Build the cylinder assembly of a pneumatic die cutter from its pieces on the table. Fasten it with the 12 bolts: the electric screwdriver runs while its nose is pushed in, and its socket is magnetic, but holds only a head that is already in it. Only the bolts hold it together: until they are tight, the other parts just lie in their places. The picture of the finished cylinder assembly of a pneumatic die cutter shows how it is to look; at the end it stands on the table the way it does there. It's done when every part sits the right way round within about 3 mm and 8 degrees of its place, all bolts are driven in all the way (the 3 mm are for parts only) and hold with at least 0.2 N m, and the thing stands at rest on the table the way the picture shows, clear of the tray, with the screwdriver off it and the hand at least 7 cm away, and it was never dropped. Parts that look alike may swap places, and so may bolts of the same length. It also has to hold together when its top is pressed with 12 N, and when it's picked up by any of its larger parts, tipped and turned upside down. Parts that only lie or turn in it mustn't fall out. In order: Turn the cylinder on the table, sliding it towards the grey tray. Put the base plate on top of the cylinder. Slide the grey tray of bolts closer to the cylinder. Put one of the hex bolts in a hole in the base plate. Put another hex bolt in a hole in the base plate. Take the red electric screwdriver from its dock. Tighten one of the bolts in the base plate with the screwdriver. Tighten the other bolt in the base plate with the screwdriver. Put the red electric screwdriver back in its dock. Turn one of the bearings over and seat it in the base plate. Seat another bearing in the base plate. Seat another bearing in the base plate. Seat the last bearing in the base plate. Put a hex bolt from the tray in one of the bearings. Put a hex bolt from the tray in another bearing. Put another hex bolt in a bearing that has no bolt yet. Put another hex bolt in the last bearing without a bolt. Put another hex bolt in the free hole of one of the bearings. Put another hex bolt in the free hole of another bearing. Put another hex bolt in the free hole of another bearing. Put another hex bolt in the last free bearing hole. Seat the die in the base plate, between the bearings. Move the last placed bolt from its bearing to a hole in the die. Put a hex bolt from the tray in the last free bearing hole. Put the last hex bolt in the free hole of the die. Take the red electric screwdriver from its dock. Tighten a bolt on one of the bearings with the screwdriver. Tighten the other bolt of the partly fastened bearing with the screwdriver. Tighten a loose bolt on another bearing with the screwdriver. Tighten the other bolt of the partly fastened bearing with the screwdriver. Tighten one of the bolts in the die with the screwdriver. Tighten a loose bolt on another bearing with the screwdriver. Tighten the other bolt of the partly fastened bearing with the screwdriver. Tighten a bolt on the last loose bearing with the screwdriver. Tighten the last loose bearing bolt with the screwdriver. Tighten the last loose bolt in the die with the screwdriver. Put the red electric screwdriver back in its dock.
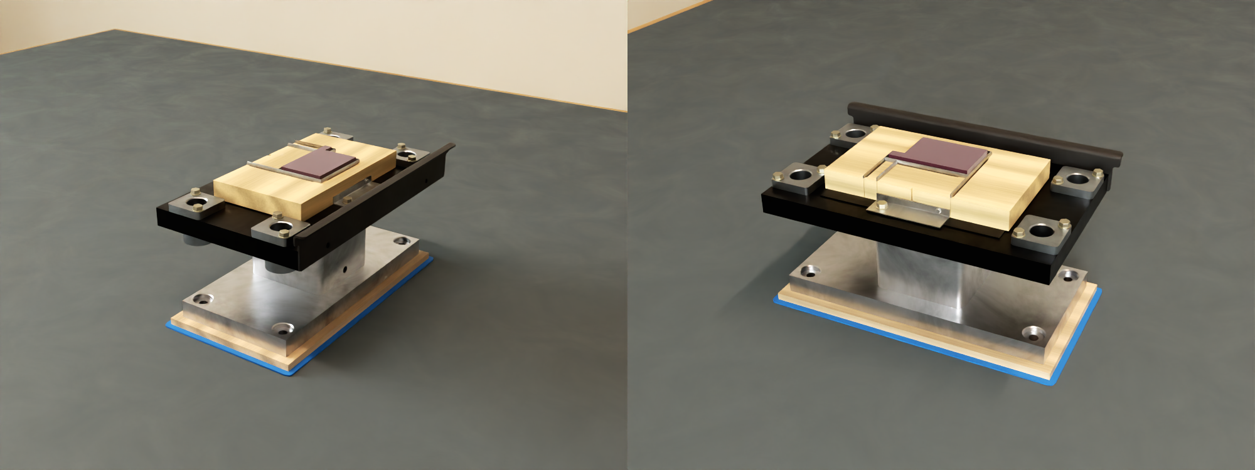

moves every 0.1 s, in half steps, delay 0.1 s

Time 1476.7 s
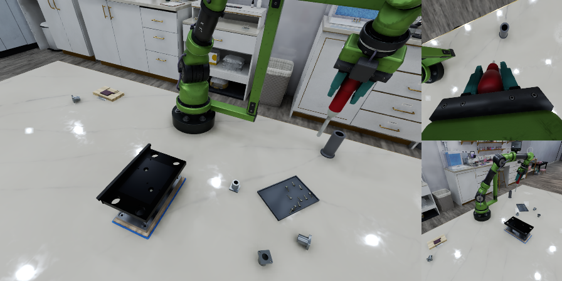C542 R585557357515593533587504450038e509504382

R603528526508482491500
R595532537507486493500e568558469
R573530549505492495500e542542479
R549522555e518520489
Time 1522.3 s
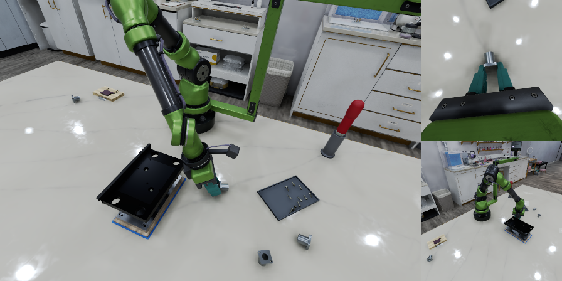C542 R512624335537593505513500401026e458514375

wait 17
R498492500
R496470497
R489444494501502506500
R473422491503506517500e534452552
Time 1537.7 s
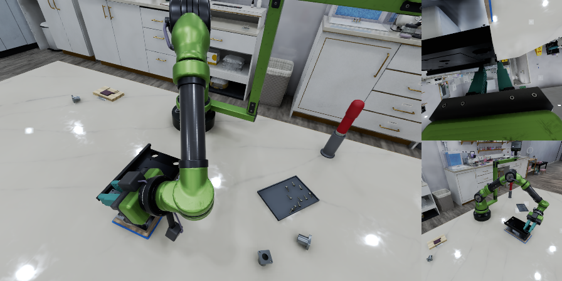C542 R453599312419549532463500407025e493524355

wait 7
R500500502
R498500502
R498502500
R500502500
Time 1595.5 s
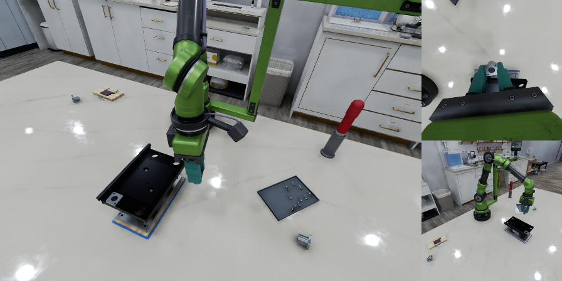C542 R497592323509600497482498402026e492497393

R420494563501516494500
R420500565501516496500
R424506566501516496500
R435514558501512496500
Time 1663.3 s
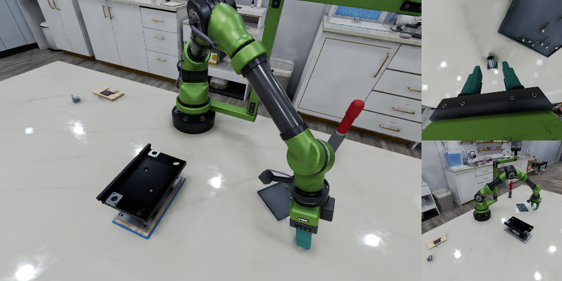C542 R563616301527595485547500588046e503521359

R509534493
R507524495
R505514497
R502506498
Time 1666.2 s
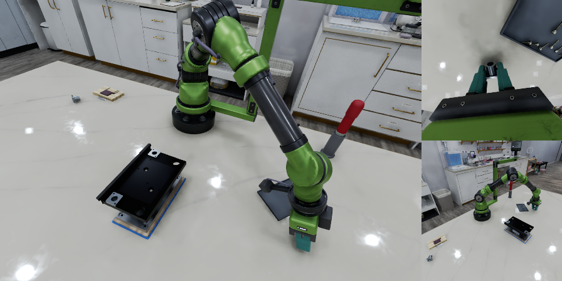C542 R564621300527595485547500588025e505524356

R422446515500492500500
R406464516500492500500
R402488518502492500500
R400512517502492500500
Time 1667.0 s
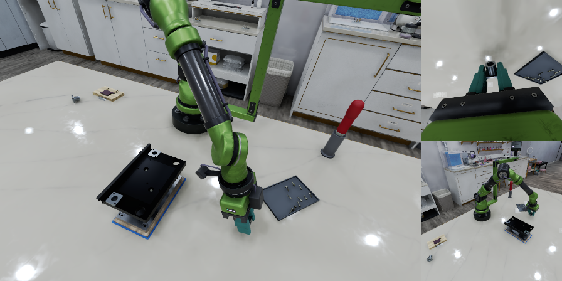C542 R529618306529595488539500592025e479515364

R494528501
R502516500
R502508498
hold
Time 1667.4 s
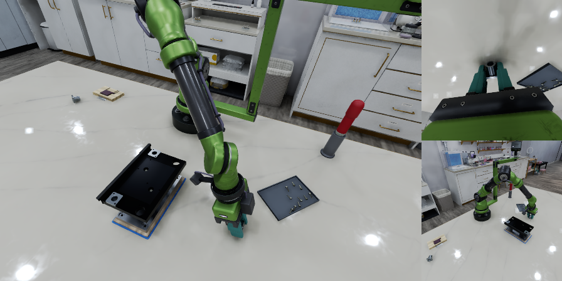C542 R527624307529595488538500592025e478517362

R500502498500500500515
hold
hold
hold
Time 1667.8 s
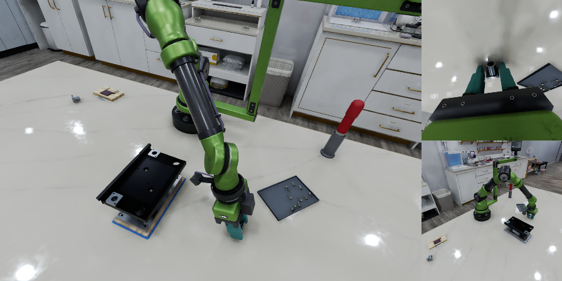C542 R527624307529595488538500592040e478517362

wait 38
R500498500
R495482503
R491462507501500504505
R495464503506500513500
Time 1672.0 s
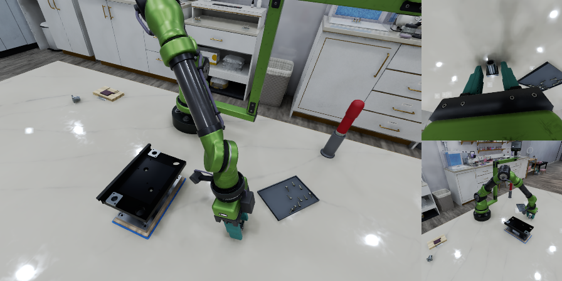C542 R526621307529595488538500592040e478517363

R507480497512500526500
R514492492515500533500
R516496491515500533500
R515498493513500533500
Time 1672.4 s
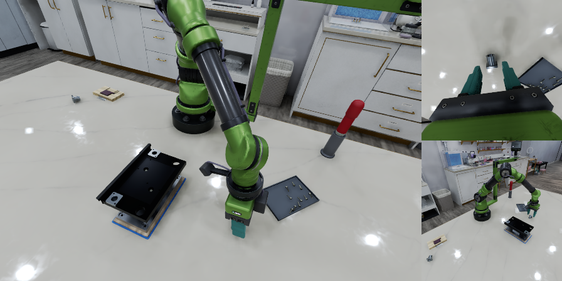C542 R527617306513599495538500593045e487515363

R517496493512500535500
R517496493514500535500
R515496494514500535500
R513496496511500530500
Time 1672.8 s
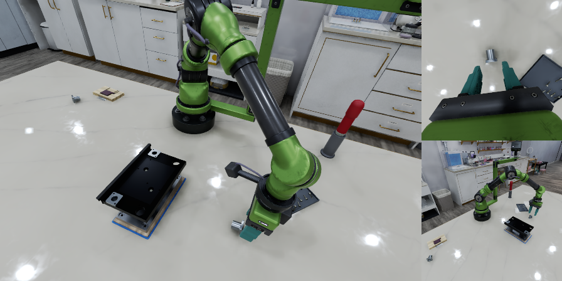C542 R531616305484599507538500592045e501521358

R509496495510500526500
R505498497507500517500
R504498499504500511500
R504498501503500507500
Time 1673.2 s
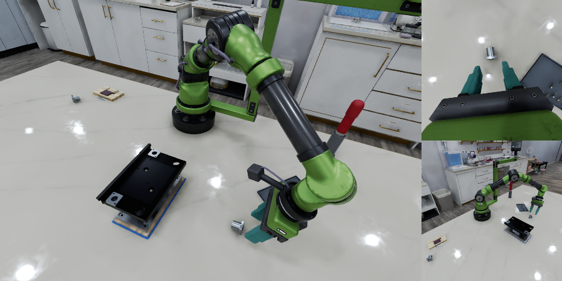C542 R533615304468594513538500592045e512528355

hold
hold
hold
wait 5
R500500500500500502500
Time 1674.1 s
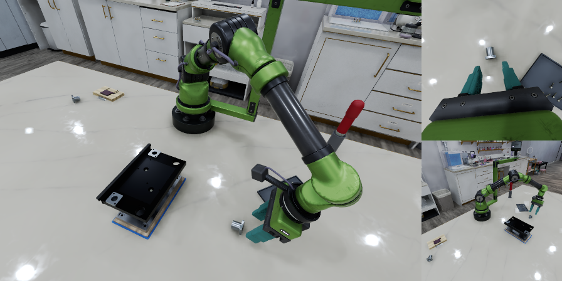C542 R533615304466593514538500592045e513530355

hold
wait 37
R500502500500500500489
R495518503500502498500
R488536508500504498500
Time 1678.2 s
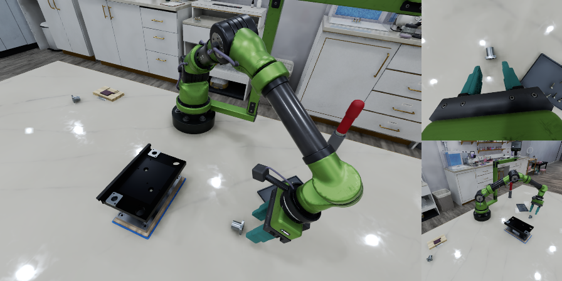C542 R533615304465593514538501592045e514530355

R486538508
R489528506
R493516503
R496508499
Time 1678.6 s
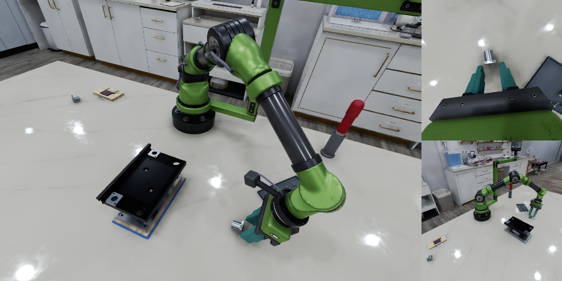C542 R531622305466593515540500592034e512531354

R498504500
hold
R500500500
R500500500500500500465
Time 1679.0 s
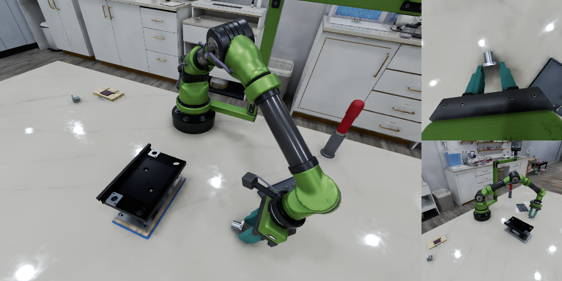C542 R530624305466593514540500592034e512531353

hold
hold
hold
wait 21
R500496500
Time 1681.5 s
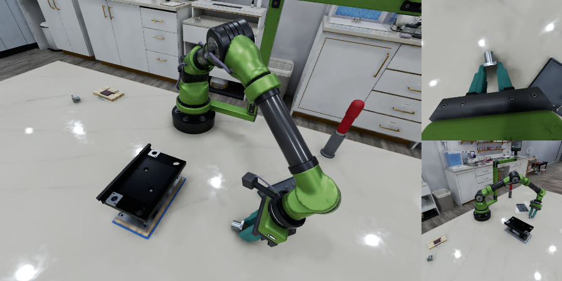C542 R530624306466593515540500592025e512531353

R496476497
R490452496499500496500
R472438497493500485500
R453432500488500474500
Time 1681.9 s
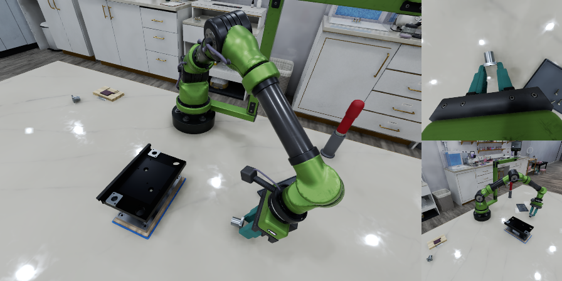C542 R530618305468594514540500592025e511528355

R445436499487500467500
R443444498488500465500
R441452498486498465500
R442458496486498465500
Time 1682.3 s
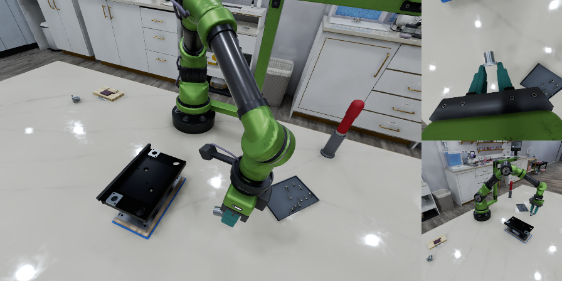C542 R517604305493600503539500592025e494513365

R442464496486500465500
R442468494486500465500
R442472496486498465500
R441472500486498465500
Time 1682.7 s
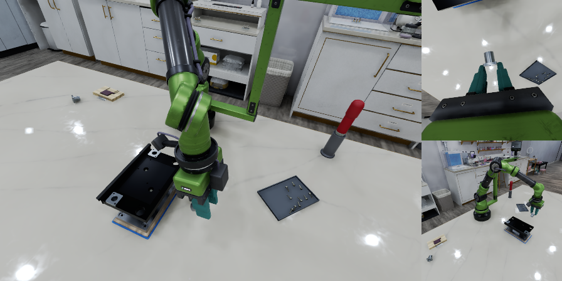C542 R504596304520598492539500592025e480506376

R441476502486500465500
R441478500488500465500
R439482500488498465500
R439486500486498465500
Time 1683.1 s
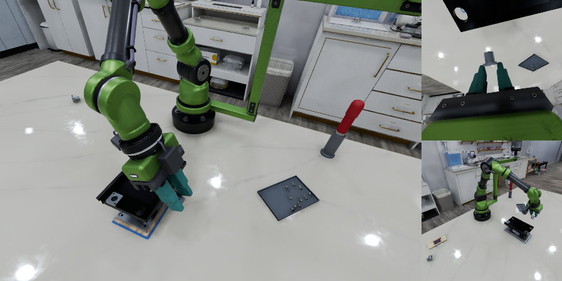C542 R491591304545588482538499593025e466505383

R440490498484500465500
R440496498485500467500
R443506498487498469500
R451514500490498474500e430550508
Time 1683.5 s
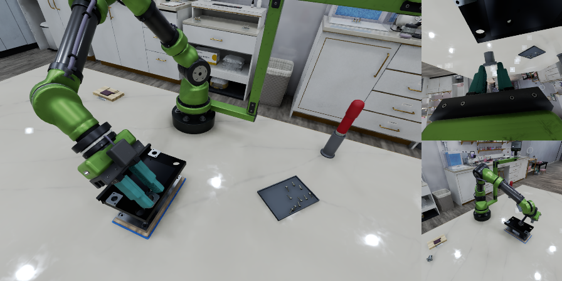C542 R478589304565571474537500593025e451511387

R469522501494500485500
R486524502497500493500
R498518502
R500512502
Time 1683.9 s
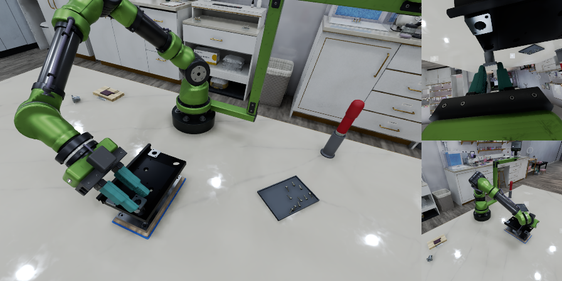C542 R472594304573562471537500593025e440520388

hold
R500504502
hold
R500500500
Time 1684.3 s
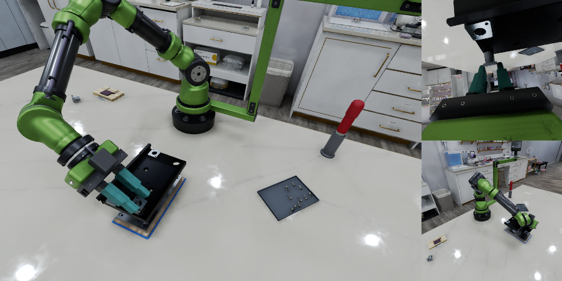C542 R472595304572563471537500593025e440520388

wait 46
R500502500
R502506500
R502508500
R502506500
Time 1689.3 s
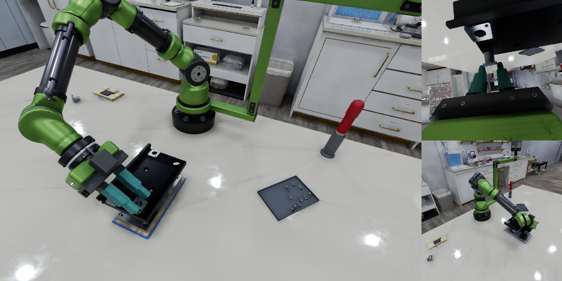C542 R473596304572563471537500593025e439521388

hold
R502502498498500498500
R500500500497500493500
R498498502496500489500
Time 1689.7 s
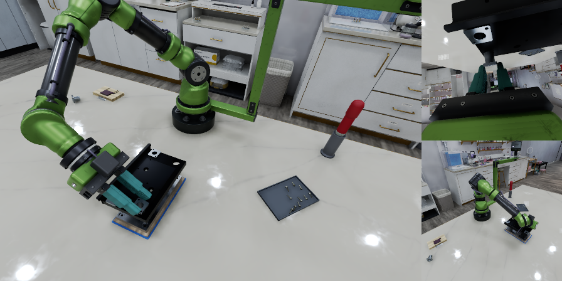C542 R473596304573562471537500593025e439521387

R498500502494500487500
R498502502494500487500
R500502502496500487500
R500504502498500489500
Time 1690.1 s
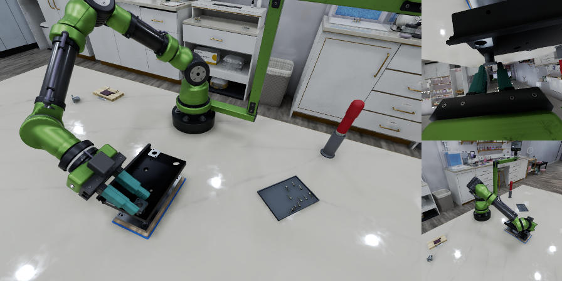C542 R472596304578553469537501593025e435525389

R502506502499500494500
R502508502
R502510500
R502512500
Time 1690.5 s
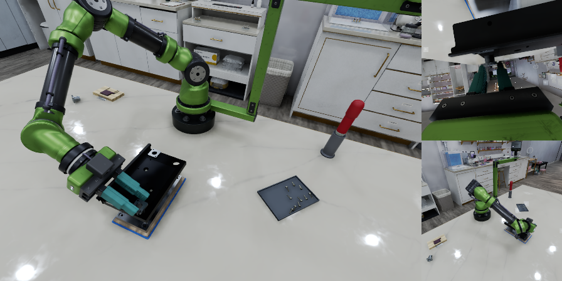C542 R472597305580550468537500593025e432528389

R500512500
R500512500
R500510500
R500508500
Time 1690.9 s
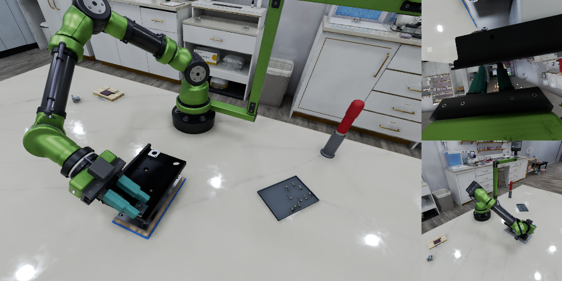C542 R472600304580550468537500593025e432529388

R500506500
R500504500
R500504500
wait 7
R500504500500500500514
R500504500500500500509
hold
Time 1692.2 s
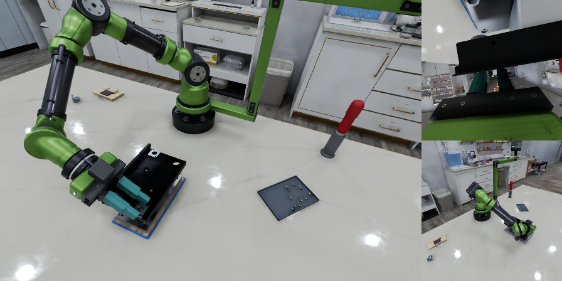C542 R472601304581550468537499593025e431530388

hold
hold
hold
hold
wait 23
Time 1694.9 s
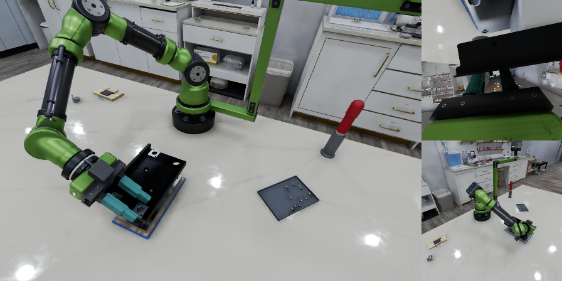C542 R472601304581550468537500593034e431530388

hold
hold
hold
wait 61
R500494502
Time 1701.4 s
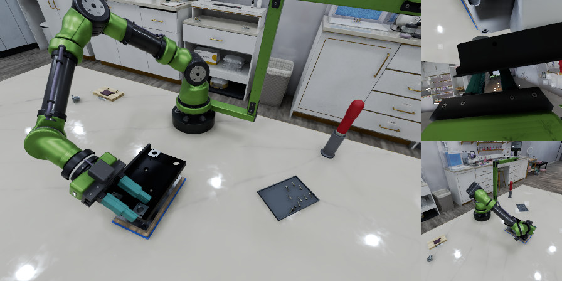C542 R472601304581550468537500593034e431530388

R500472502
R494454509502502500500
R473458528510512504500
R451470548520520503500
